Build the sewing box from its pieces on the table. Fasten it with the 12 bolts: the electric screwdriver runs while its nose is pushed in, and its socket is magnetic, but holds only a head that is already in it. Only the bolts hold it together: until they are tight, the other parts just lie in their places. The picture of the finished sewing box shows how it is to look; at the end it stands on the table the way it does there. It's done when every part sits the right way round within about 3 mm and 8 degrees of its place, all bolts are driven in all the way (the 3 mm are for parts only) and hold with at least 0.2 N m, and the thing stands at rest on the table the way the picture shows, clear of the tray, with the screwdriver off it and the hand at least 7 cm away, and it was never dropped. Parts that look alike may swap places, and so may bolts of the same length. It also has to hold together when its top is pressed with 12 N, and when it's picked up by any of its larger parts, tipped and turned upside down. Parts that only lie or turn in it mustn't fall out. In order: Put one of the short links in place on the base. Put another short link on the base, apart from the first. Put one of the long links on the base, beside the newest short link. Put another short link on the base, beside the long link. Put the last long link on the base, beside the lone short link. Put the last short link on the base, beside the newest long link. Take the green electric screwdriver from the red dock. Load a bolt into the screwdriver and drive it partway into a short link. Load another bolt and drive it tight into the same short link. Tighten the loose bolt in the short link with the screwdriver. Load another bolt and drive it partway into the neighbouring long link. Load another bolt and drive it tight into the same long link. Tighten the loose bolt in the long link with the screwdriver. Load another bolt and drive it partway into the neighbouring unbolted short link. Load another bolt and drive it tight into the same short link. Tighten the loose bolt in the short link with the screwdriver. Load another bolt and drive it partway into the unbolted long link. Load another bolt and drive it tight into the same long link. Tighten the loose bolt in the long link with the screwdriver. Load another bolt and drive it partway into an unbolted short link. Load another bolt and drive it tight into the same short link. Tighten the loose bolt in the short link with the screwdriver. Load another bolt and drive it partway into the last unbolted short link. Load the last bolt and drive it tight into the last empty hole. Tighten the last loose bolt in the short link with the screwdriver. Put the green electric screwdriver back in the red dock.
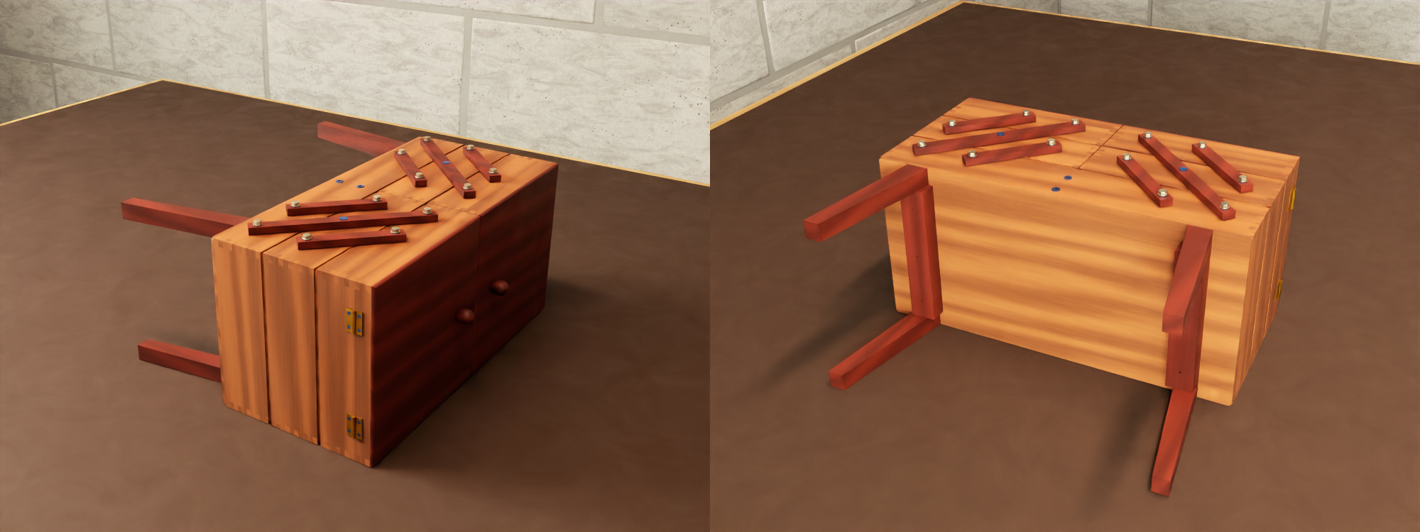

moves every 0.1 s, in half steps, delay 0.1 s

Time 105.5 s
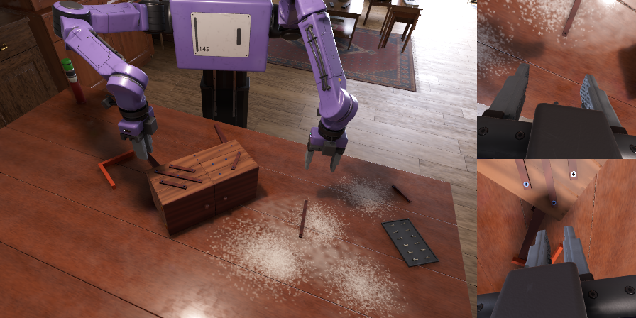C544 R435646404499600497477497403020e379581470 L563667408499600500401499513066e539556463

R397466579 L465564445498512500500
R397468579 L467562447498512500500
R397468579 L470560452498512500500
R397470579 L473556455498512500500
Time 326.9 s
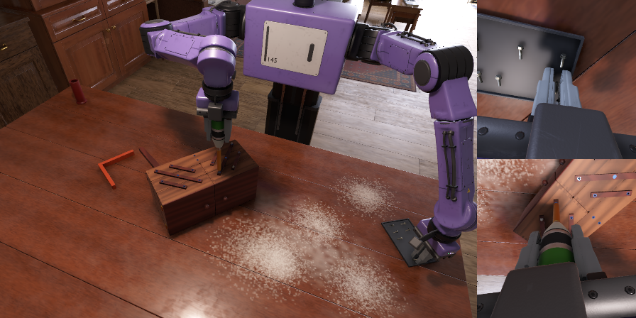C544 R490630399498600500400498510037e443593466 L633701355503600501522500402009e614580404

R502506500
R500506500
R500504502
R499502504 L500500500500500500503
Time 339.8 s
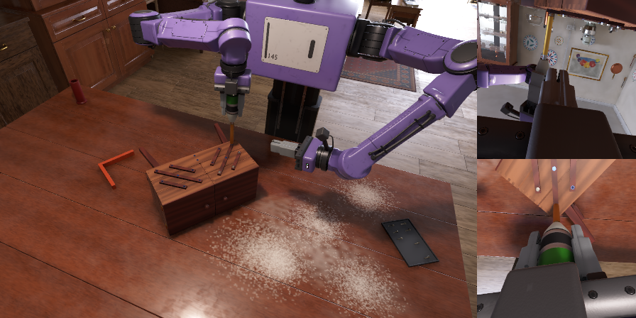C544 R498632430498600500400498510037e431591480 L526643410412515545454499411002e632579408

R502506500
hold
R498506500
hold
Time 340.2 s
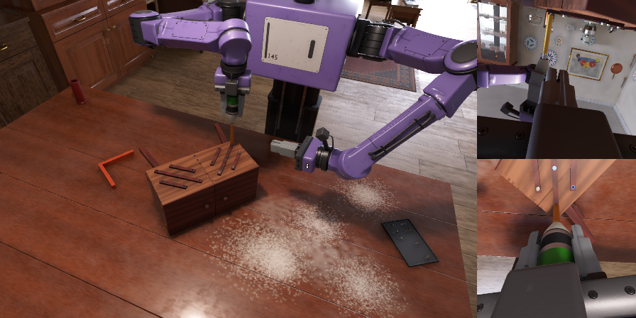C544 R498632430498600500400498510037e431591479 L526643409412515545454499411002e632579408

R498504500
R500506500
R500508500
hold
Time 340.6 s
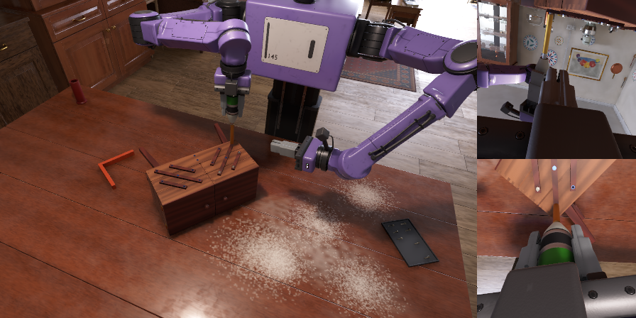C544 R498632430498600500400498510037e431591480 L526643410412515545454499411002e633579408

R500508500
hold
R500508500
hold
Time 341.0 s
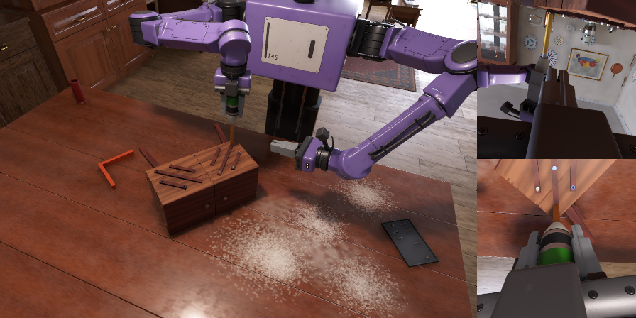C544 R498633430498600500400498510037e431591480 L526643409412515545454499411002e633579408

hold
hold
hold
hold
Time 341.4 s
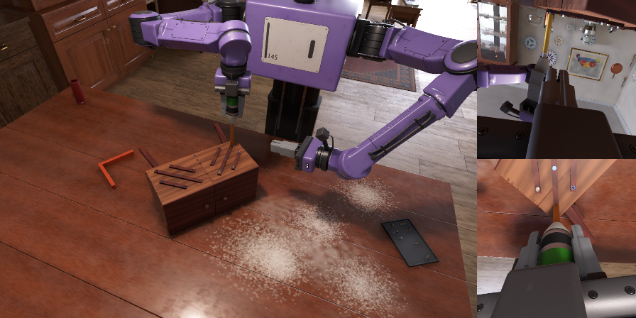C544 R498633430498600500400498510037e431591480 L526643409412515545454499411002e632579408

hold
hold
hold
hold
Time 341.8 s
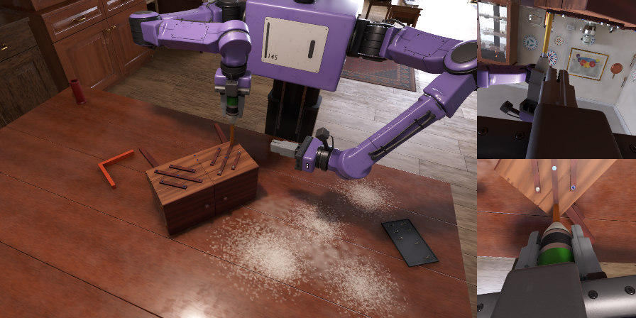C544 R498633430498600500400498510037e431591480 L526643409412515545454499411002e633579408

hold
hold
hold
hold
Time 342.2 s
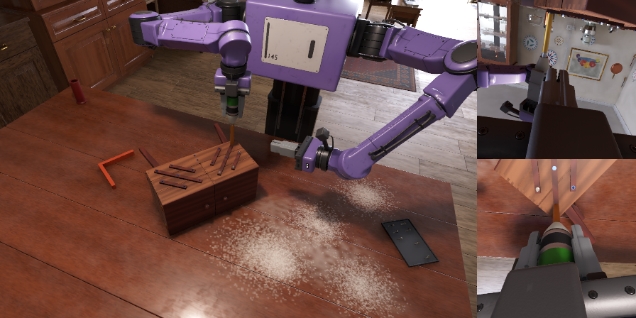C544 R498633430498600500400498510037e431591480 L526643409412515545454499411002e633579408

hold
hold
hold
hold
